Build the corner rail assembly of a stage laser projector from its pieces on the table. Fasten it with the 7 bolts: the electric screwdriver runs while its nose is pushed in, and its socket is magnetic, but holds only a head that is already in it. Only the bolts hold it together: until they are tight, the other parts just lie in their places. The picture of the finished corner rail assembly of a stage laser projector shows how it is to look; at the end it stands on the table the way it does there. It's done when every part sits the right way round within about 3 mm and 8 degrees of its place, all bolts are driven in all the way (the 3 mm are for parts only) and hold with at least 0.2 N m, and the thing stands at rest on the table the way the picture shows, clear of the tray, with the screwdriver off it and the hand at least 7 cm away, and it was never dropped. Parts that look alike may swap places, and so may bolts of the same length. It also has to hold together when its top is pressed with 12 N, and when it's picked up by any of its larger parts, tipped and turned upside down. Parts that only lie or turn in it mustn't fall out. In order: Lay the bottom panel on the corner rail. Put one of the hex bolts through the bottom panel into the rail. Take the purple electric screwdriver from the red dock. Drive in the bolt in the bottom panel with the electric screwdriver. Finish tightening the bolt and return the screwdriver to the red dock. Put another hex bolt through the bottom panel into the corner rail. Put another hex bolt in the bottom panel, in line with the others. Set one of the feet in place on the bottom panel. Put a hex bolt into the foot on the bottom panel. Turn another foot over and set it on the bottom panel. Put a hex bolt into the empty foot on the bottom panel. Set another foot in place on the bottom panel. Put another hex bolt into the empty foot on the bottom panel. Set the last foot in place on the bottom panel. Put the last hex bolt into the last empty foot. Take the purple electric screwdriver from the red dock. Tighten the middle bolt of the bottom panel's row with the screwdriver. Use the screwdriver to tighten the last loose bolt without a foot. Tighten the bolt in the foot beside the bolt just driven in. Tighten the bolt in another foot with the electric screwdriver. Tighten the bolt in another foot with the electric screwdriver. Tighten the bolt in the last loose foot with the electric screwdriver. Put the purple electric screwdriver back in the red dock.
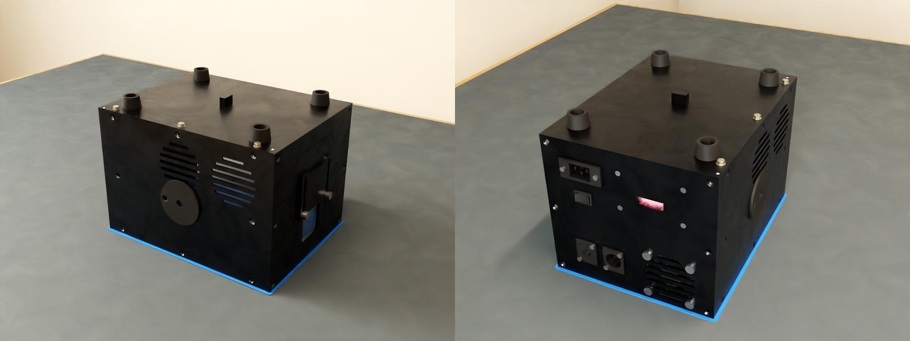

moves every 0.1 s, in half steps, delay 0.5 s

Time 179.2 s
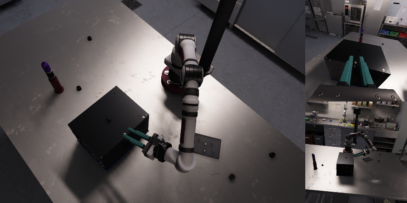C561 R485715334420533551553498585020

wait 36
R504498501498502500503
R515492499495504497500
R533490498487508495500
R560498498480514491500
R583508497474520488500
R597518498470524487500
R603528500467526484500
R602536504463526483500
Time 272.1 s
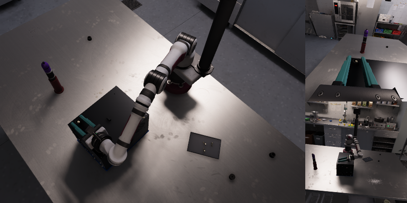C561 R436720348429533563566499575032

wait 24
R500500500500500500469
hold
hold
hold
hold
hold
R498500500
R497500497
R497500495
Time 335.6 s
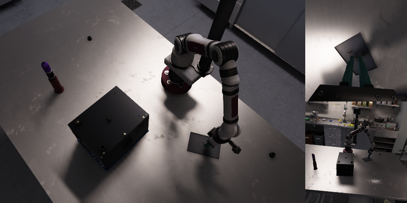C561 R574766337493599512425503433013

hold
hold
hold
hold
hold
hold
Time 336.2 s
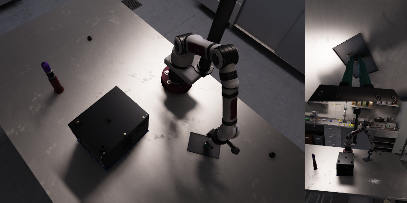C561 R574769337493599512426503433013

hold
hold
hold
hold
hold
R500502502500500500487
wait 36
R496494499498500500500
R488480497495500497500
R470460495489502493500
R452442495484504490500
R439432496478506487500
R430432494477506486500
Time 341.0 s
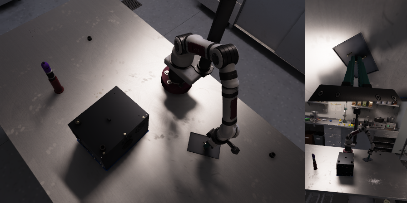C561 R574769337493599512426503433009

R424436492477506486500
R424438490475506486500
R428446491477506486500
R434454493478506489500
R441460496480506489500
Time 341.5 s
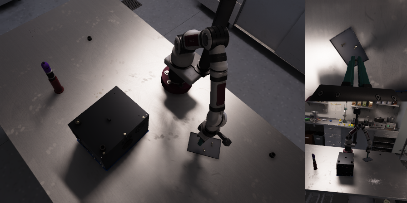C561 R564756336503600497424500435009

R445464499480506491500
R447466498482506490500
R448466496482504490500
R445462491480504489500
R441462490478506489500
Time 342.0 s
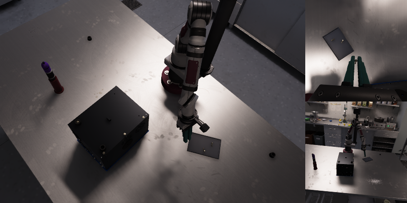C561 R546742334516596476421498439009

R432460490476506488500
R424456492475506486500
R415454492473508483500
R413452494471508483500
R411454495471508485500
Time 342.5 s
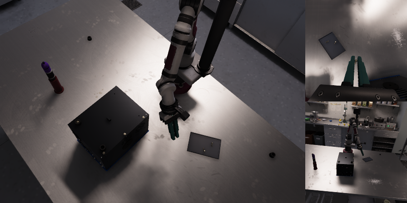C561 R531732333524588459418496443009

R409458495473506485500
R406464496473506483500
R403470500473506483500
R401474501475508486500
R401474501477508486500
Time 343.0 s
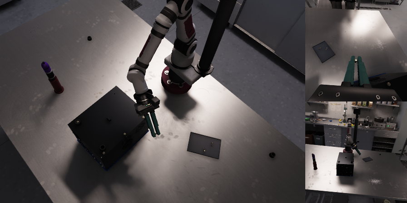C561 R511720331533571438414496449009

R404482504477506486500
R410494507478506487500
R428508508482506490500
R456518502487504493500
R480518499
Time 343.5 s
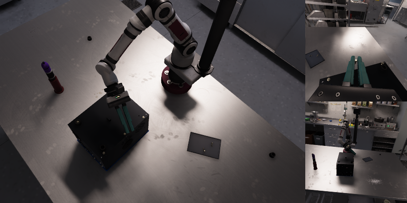C561 R486711331538549422411498455009

R494510499499502498500
hold
hold
hold
hold
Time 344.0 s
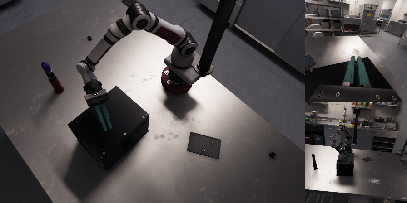C561 R467711332539532414409499458009

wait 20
R495502488
R490504473
R485508458
R483510451
R482514453
R485516458
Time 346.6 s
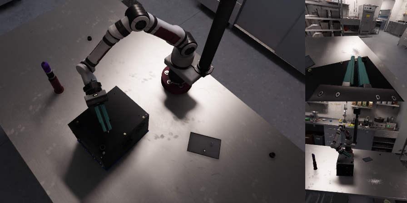C561 R467711332539532414409500459009

R492520471
R499520487
R499516496
R500512498
R500508500
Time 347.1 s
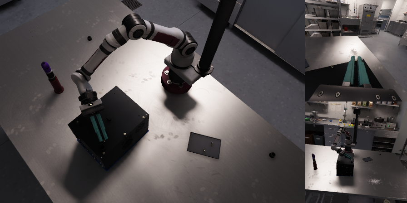C561 R464714322540532414409500458009

hold
hold
R500506500
hold
hold
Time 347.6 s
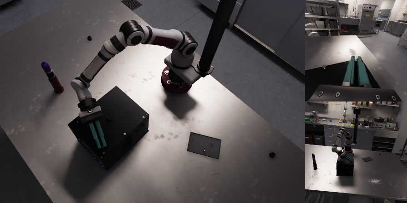C561 R463718318539532414409500459009

hold
R502504500
R500504502
hold
R499504504
R499504506
R497504503
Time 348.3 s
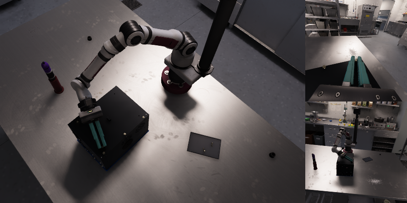C561 R463718318539531413409500459009

R498504500
R499502498
R501502496
R501502494
R503502495
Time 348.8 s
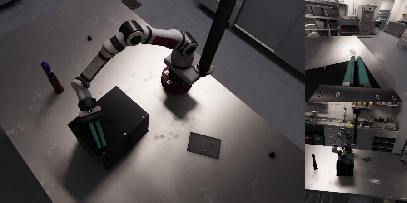C561 R463718319539531413409500459009

R502504499
R501504502
hold
R501502502
hold
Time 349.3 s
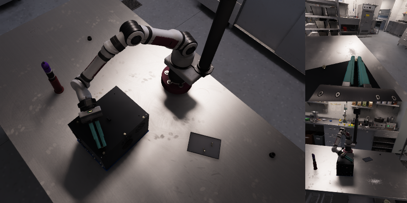C561 R463718318539532414409500459009

hold
hold
hold
hold
R500500500500500502523
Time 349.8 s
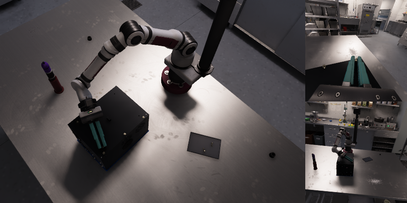C561 R463718318539532414409500459009

hold
R500500500500500500500
hold
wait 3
R502504499
R503510497
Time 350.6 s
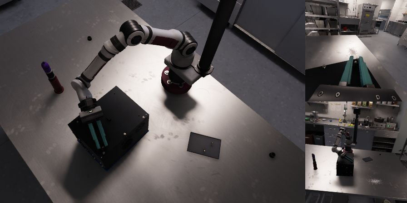C561 R463718318539532414409499459024

R503508497
hold
hold
hold
hold
hold
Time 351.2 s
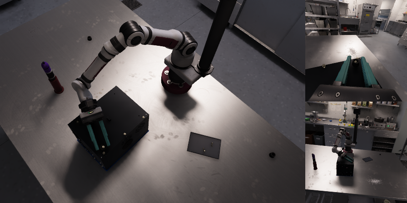C561 R463719318539532414409499459032

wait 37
R500500500500500500469
hold
hold
hold
hold
R500500498
R502500499
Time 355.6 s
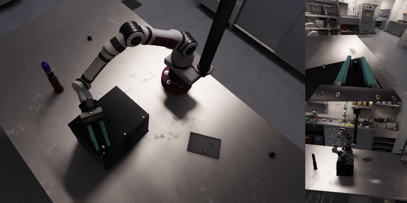C561 R463719318539532414409499459029

hold
R500498502
R497500503
R497500503
R496500501
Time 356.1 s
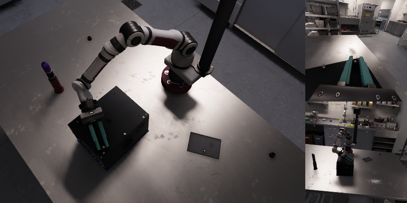C561 R464719318539532414409499459020

R494500499
R495500497
hold
R499500496
R501500496
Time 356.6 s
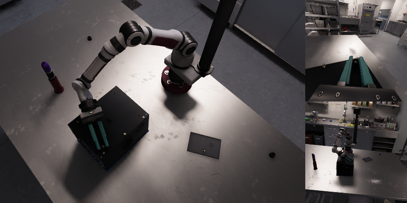C561 R463719318539532414409499459020

R502500499
R504502501
hold
R501500504
R501500506
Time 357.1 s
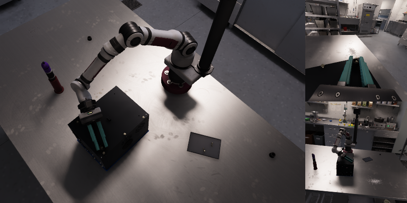C561 R463719317539532414409500459020

R499500504
hold
R499500498
hold
R499502498
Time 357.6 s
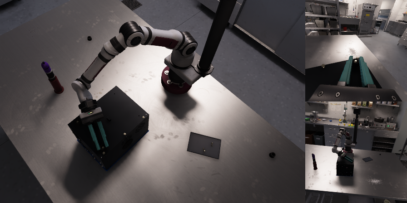C561 R463719318539532414409499459020

hold
hold
hold
hold
hold
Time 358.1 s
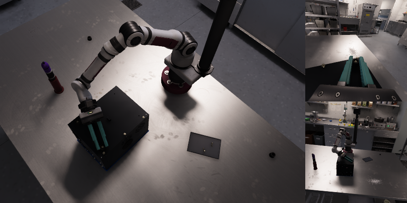C561 R463719318539532414409499459020

hold
hold
hold
hold
hold
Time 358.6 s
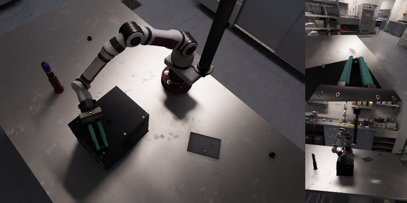C561 R463719318539532414409499459020

hold
hold
hold
hold
hold
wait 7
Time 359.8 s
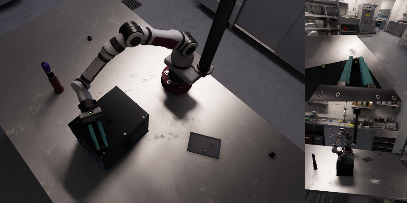C561 R463719318539532414409499459020

hold
hold
hold
hold
hold
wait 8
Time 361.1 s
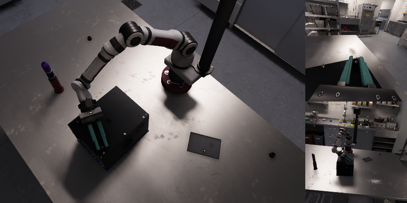C561 R463719318539532414409499459020

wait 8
R500502500500500500515
R500502500500500500511
hold
hold
R499494504
R497478512
R494468515
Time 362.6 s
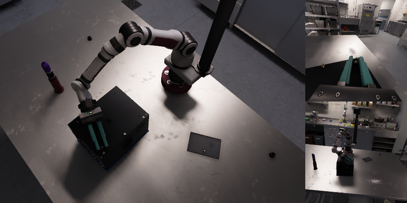C561 R463720318539532414409499459029

R494466515
R495474511
R499484506
hold
R500500500
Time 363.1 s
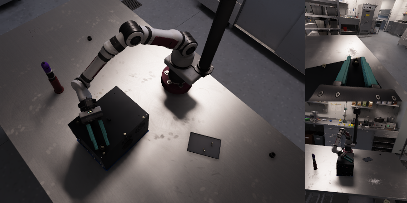C561 R462717319539532414409499459031

hold
hold
hold
hold
hold
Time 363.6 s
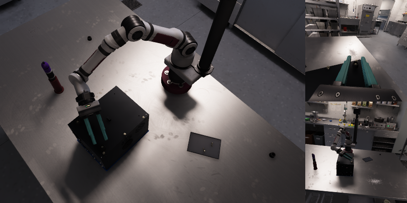C561 R462712321539532414409499459031

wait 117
R496496507502502500511
R491492522502506500500
R483490545504510499500
R475496570505514497500
R469502589507516497500
R466508601506516499500
R467514603509516498500
R468516601509518498500
R470520602509518498500
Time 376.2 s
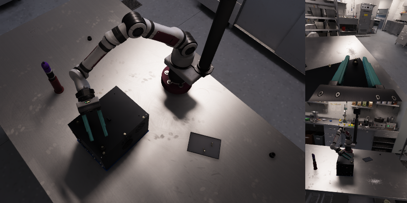C561 R459711328534534412407500464042

R470522602509518498500
R468524601509520498500
R465524603509522498500
R467526605511522498500
R470528608511522496500
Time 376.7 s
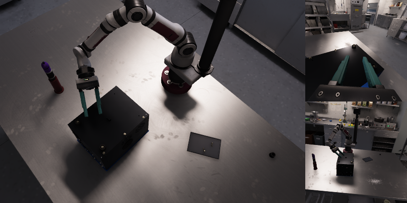C561 R450714354520539410402503479042

R473528607511524496500
R475528607511524498500
R473530605511524498500
R474532603511524496500
R474534603511526496500
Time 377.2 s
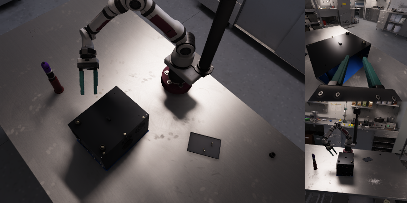C561 R442719378506544410400506496042

R471534604511526498500
R472536609511524498500
R474536609511524496500
R478538610511524496500
R481538608511524498500
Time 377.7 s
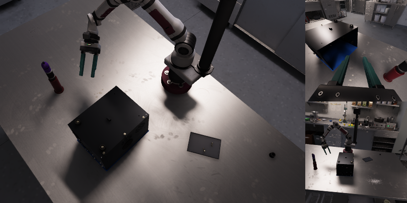C561 R435726405488551415402508518042

R480538610511524498500
R478536612511522498500
R476534609511522498500
R480532604511522498500
R484532601509520498500
